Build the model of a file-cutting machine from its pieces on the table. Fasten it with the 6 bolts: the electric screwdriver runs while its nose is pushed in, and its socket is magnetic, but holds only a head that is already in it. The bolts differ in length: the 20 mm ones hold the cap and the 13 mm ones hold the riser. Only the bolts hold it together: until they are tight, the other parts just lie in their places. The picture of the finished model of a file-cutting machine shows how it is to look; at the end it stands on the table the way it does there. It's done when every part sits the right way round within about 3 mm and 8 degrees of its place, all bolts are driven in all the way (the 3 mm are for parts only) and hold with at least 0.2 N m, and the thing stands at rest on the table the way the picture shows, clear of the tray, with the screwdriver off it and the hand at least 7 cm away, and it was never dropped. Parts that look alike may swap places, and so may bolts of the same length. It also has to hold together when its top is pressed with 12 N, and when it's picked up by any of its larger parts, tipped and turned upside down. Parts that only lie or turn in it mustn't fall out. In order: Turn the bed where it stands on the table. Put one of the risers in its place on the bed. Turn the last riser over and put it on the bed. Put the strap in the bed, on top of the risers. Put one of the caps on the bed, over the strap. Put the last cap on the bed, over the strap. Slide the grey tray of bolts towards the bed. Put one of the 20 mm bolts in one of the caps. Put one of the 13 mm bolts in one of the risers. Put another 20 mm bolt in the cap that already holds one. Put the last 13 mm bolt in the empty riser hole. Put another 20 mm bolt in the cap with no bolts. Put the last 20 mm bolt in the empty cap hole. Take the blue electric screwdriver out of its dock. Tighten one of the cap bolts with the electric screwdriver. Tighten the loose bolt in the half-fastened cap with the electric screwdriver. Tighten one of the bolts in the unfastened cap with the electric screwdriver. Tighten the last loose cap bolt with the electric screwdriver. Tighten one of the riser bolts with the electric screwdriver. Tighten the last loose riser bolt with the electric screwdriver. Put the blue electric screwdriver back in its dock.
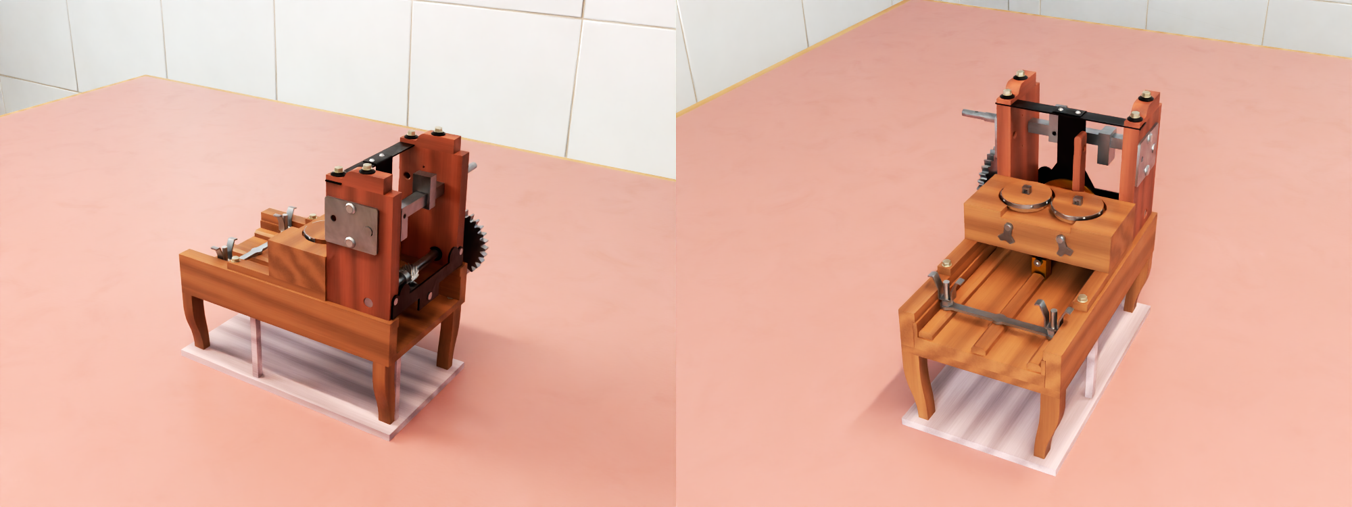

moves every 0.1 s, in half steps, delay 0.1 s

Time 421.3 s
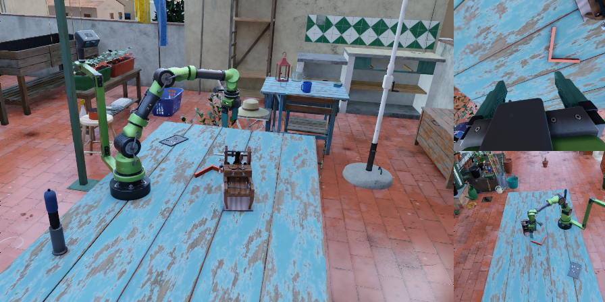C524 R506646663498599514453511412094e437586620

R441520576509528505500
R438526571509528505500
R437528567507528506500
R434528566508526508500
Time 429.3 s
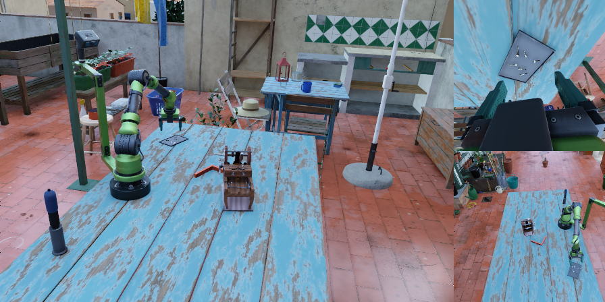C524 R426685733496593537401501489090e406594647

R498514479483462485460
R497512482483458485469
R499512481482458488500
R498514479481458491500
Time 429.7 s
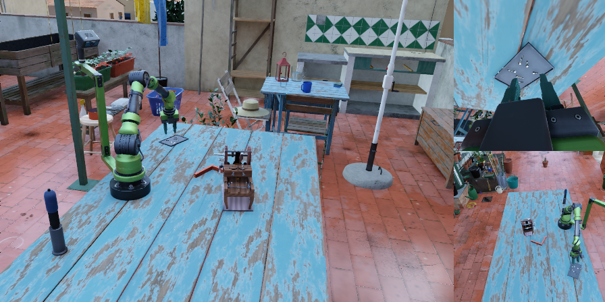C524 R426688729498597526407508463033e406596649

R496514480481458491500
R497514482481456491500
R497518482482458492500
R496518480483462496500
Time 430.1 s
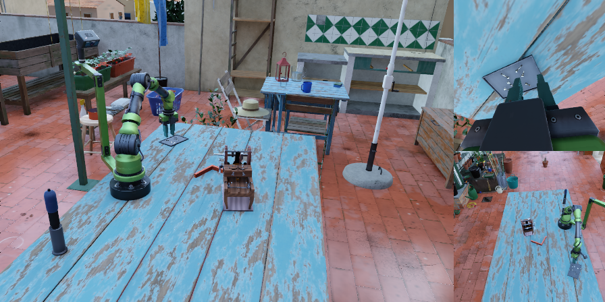C524 R425691724499599510426506433030e407599652

R495520483487470499500
R498524490493484499500
R498524496
hold
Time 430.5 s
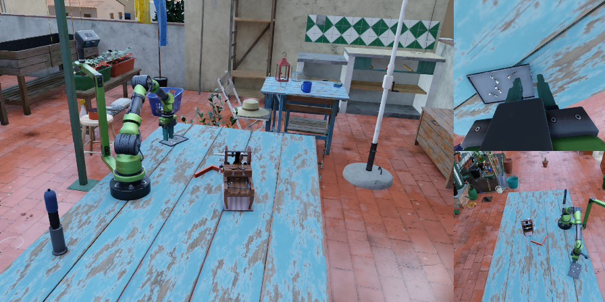C524 R424695721500600501442501418030e407602654

hold
hold
R500500500
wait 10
R500502500500500500484
R500506500
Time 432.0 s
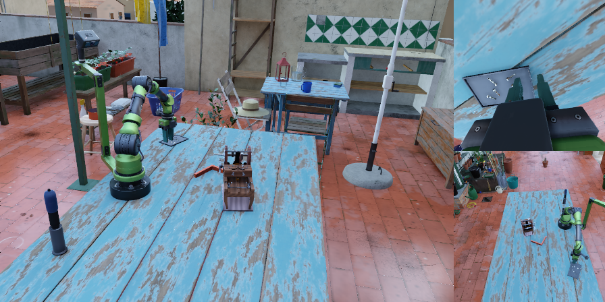C524 R424697721500600501442501418030e407602655

R499512498
R499518498
R500522500
R500520500
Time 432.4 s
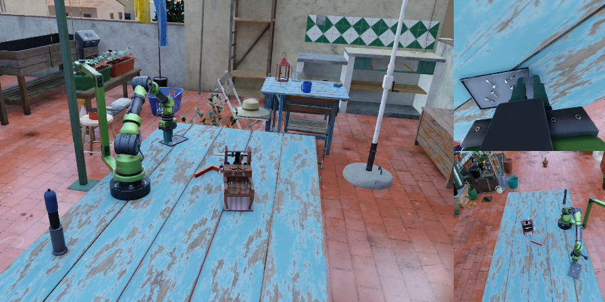C524 R424700721500600501442501418014e407603655

R500516500
R502512499
R503510501
hold
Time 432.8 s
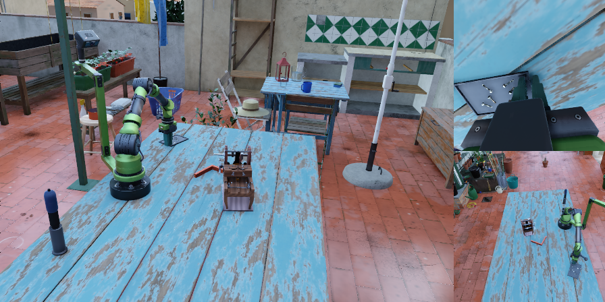C524 R424703721500600501442501418014e408605656

hold
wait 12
R500502500498500501486
hold
hold
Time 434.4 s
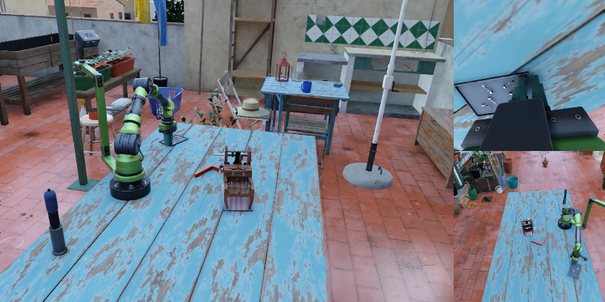C524 R424703721500600500442500418014e408605657

hold
hold
R501502502502500499500
hold
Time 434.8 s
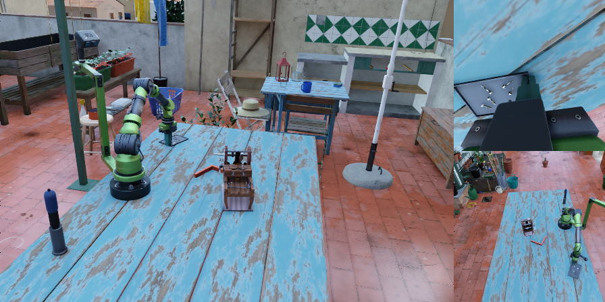C524 R424703721500600500442499418003e408605657

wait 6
R502502499
R503502497
R506502489
R511502478
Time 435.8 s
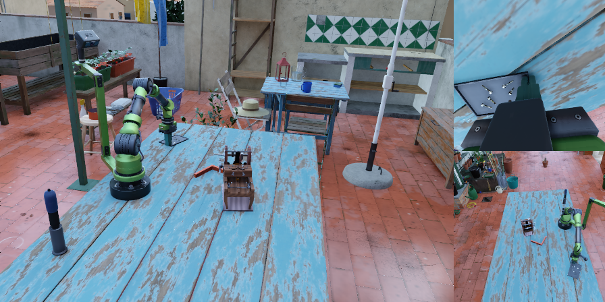C524 R424703721500600500442500418003e408605657

R512502467
R515502459
R517502452
R519500451
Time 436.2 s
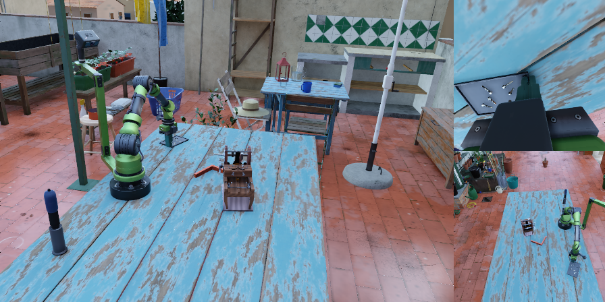C524 R426703716499600502443501418003e409601654

R519500453
R519500457
R519500457
R518500456
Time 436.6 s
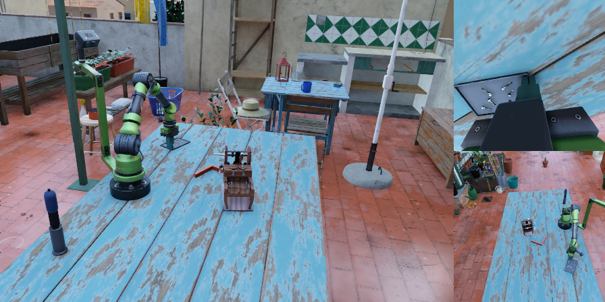C524 R429703707500600502444501417003e410597650

R518502454
R518502454
R519502453
R519502451
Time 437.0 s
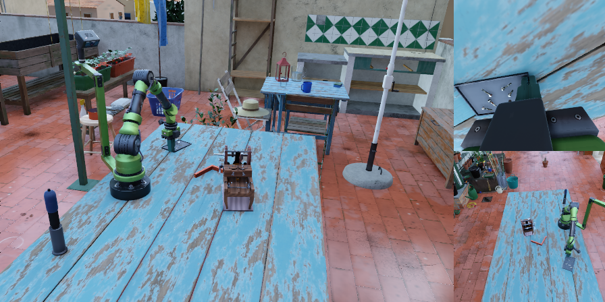C524 R431703700499600502444501417003e411593646

R516504450
R517504452
R519502453
R519502451
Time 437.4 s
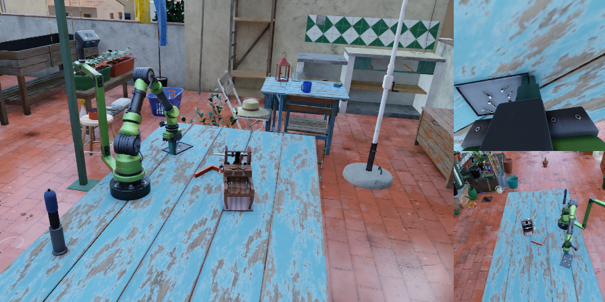C524 R434703691500600502444502417003e413590641

R518502454
R517502452
R518500454
R518500454
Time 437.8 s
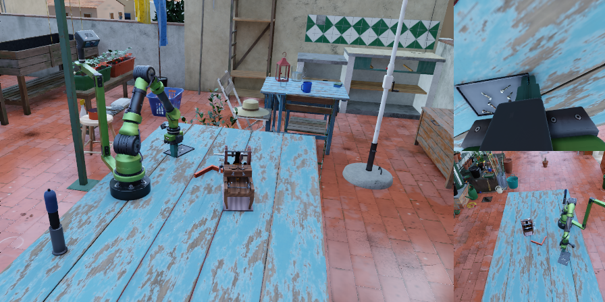C524 R437703683500600501444501417003e414587637

R518500454
R515500457
R511500465
R509500475
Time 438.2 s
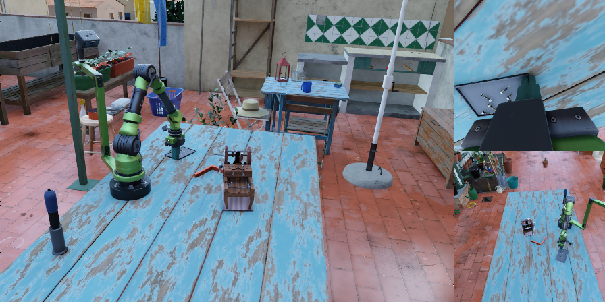C524 R440703675500600501443501418003e415585634

R507502480
hold
hold
hold
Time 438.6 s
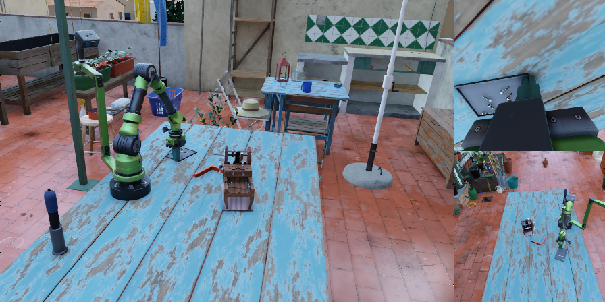C524 R441703672500600501444501417003e416584632

hold
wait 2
R502502495498502501514
R502502495498502501511
hold
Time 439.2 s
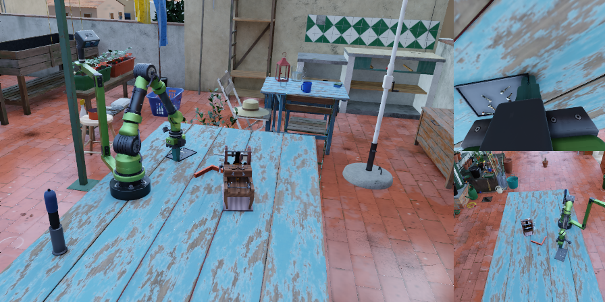C524 R441703672500600501443501418003e416584632

hold
R502500499
hold
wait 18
R501486502500502500500
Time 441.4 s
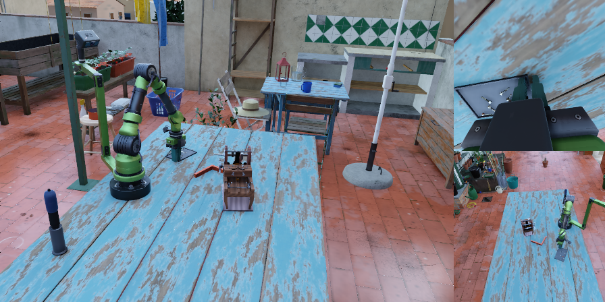C524 R442703672499600501443500418014e416584632

R502470506502504499540
R501466513506518500540
R502472516511534500540
R503476518513544499540
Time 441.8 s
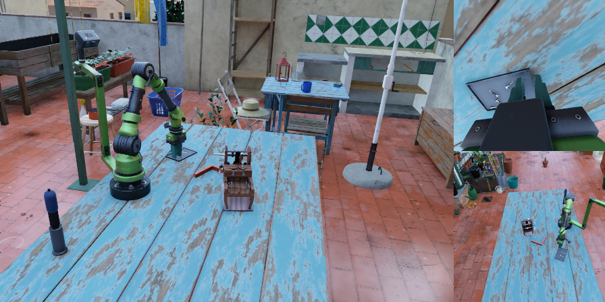C524 R442698673500600504435503424029e414582629

R502478516515546500540
R502480516519546503540
R502480516517548504540
R503480518518548506500
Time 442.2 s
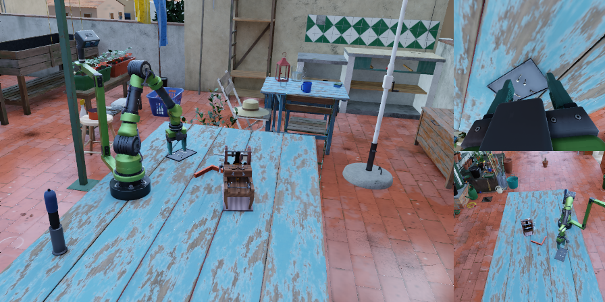C524 R443693677502599516412509453072e412580625

R503480518518546508500
R503480518516546508500
R501480519516544508500
R501482519517542510500
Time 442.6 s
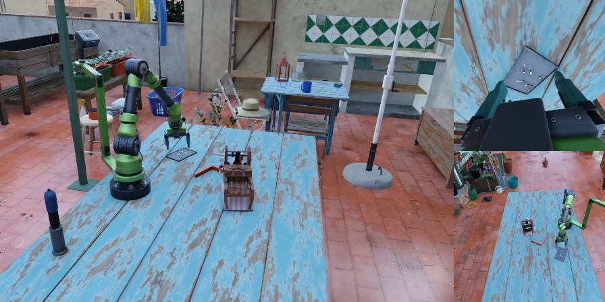C524 R443688681505596527401508489094e410578621

R502482516517538510500
R502484514512528508500
R499486513507518506500
R499490509503510503500
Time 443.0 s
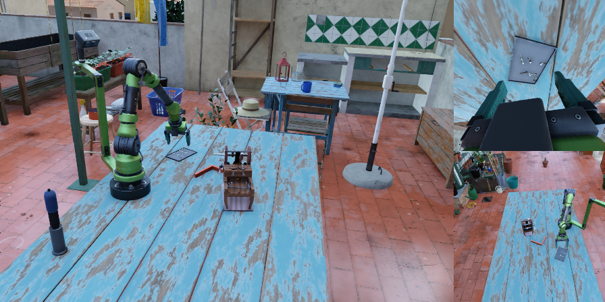C524 R444685685506593536401501515094e409577618

R501496502503502501500
hold
hold
hold
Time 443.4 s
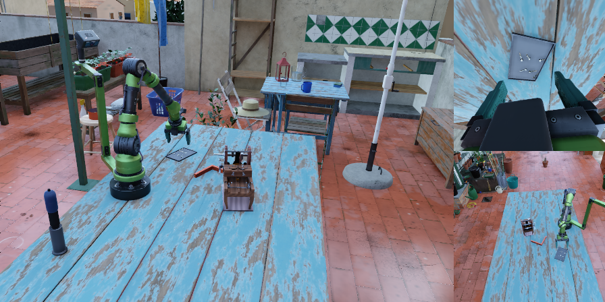C524 R444684685506592538401500517094e409576617

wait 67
R501502502500500500460
R499504507499492503460
R499506513497480503460
R500508515499466507500
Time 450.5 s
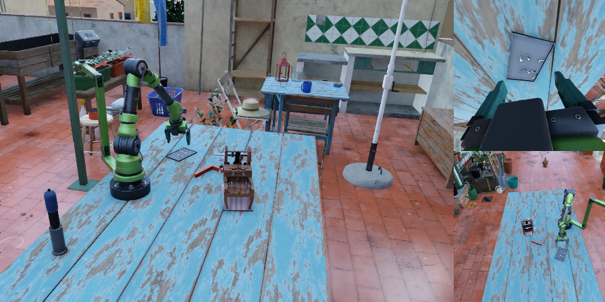C524 R443684687503593537401499512094e410577618

R502510514498456512460
R504510514500450511460
R502510514505448511466
R502510516507450512500
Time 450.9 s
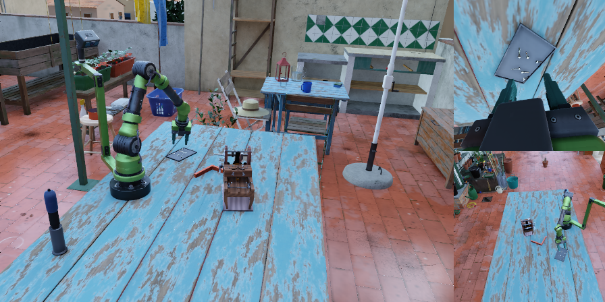C524 R444687690484593535403492478052e417580624

R502510516510450513500
R502510514512450514500
R502508514516450513500
R502510514519452514500
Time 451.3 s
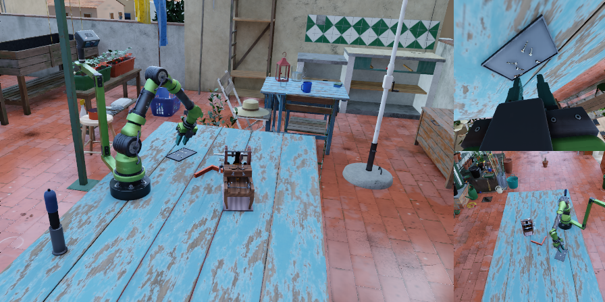C524 R444689693462587532419486443029e428586629

R500510515520454516500
R500512515524456516500e563546511
R500512515526456515500
R502514514526460515500
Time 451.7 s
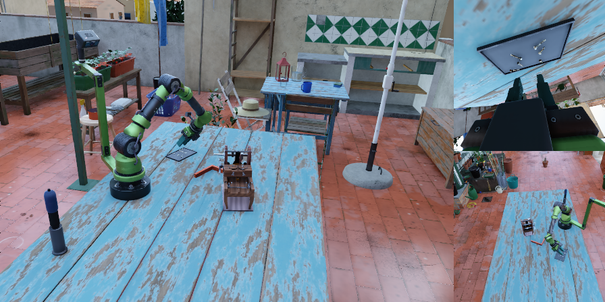C524 R445691697442576528446490416029e441595633

R502516514525466513500
R500520511516478508500
R499526507508492503500
R500520504503498501500
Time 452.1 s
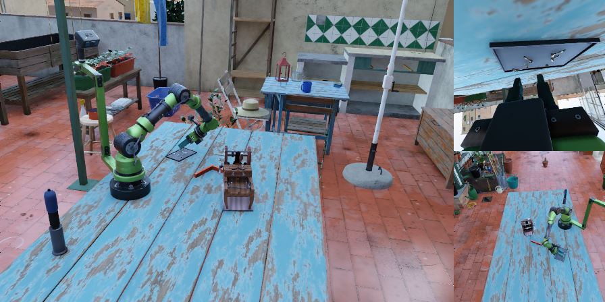C524 R445695699430567525466500406029e451606635

hold
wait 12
R500500500500500500484
R500502500
R500506500
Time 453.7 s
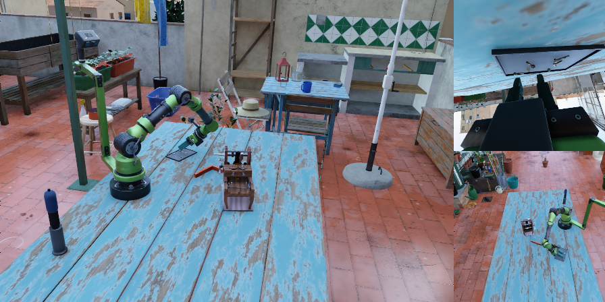C524 R445697700430567525467500406029e452608636

R500510500
R500514500
R499514498
R499512498
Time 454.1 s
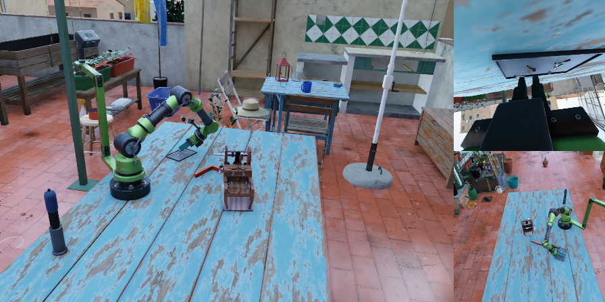C524 R445699700430567525467500406013e453609637

R500510500
R500508500
hold
hold
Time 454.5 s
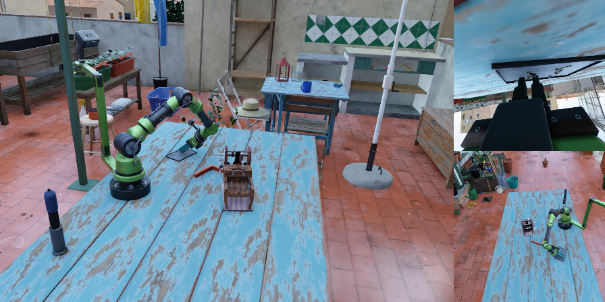C524 R445701700430566525467500406013e453611637

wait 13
R502506499
hold
hold
R499506498
hold
hold
hold
hold
hold
hold
hold
hold
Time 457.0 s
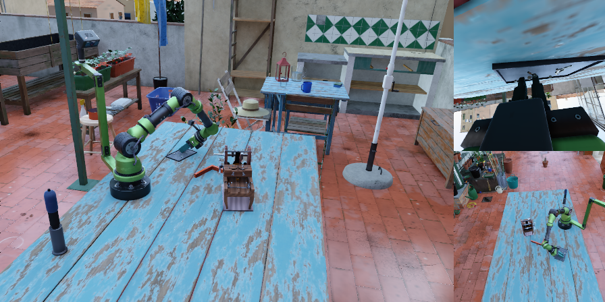C524 R445701700429566525467500406013e453611637

hold
hold
R499504498500500500486
hold
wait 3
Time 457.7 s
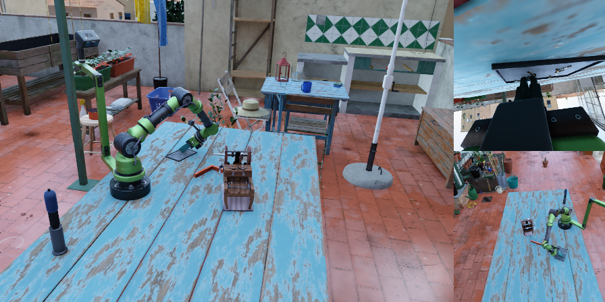C524 R445701700429566525466500406006e453611637

hold
R499504498499500498500
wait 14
R502494495
R506480489
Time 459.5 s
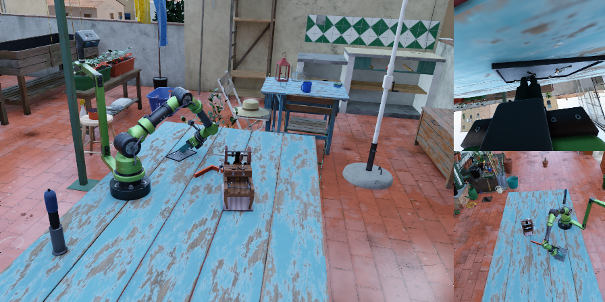C524 R445701700430566526466501406006e453610637

R518466475503498497500
R530462453505496491500
R539458438511494485500
R543458430515490474500
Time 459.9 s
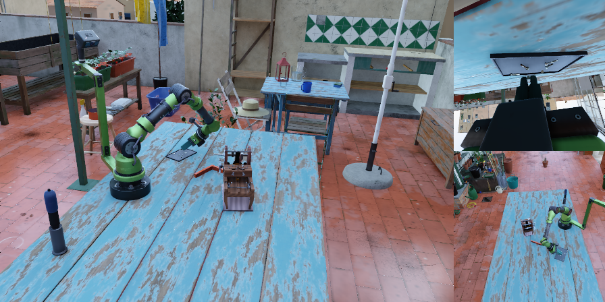C524 R448695693432568526468504405006e452604632

R543458426519484466500
R544456423520482464500
R544458423518482465500
R545462425517482463500
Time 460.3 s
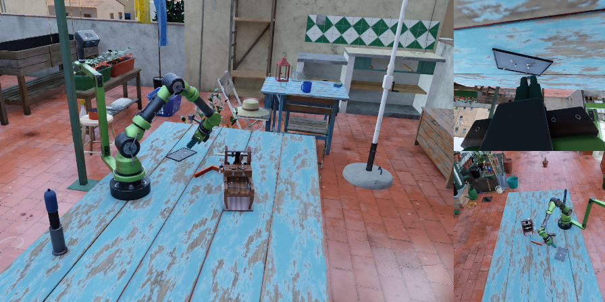C524 R458685677447579530480523405006e446590618

R545462425516480461500
R543462426514480462500
R542462424513480462500
R546462423512480460500
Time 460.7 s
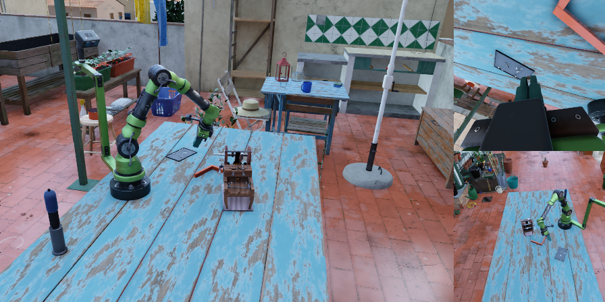C524 R468676660467588535503538408006e434580606

R545462421510480461500
R545462421508480462500
R545462421507478460500
R542462420507478458500
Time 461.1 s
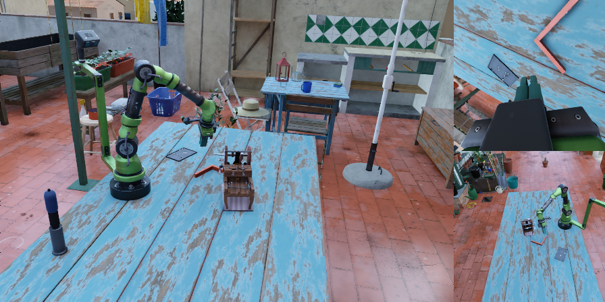C524 R478668643489591539530541413006e421575598

R541460420504478457500
R543460421502480458500
R545462421502480458500
R547464420500480459500
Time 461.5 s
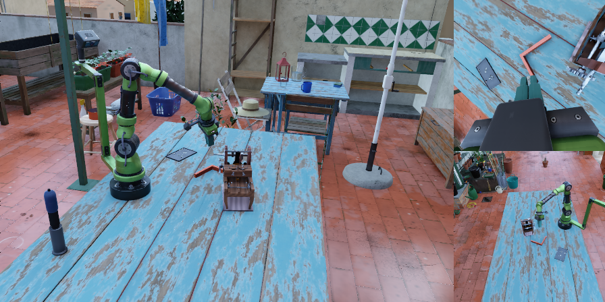C524 R487659625512590542555530422006e411573594

R548464422498480460500
R547464424498484464500
R541470431497488473500
R535478442498494486500
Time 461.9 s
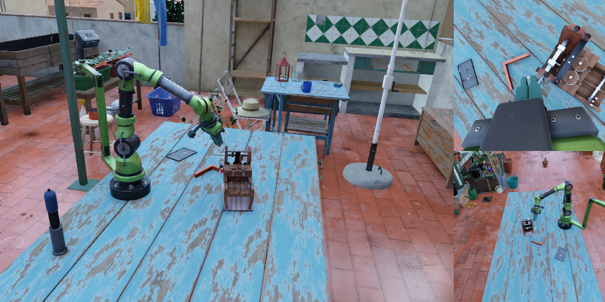C524 R497651607532583545571510431006e408573593

R523492460500498494500
R511510478
R504514490
hold
